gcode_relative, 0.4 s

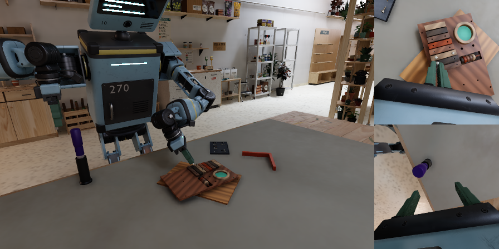R 338 -331 282, 0 0 -100, 100 -7 0, 85. L 495 93 60, 25 41 -88, 85 -53 0, 6. Base. Camera 1143 -336 472, -80 51 -31, 55 83 -3

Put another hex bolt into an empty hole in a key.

T2 G91 G1 X0.9 Y-1.6 Z-4.2 A0.5 B-0.3 C0.1 S0.2
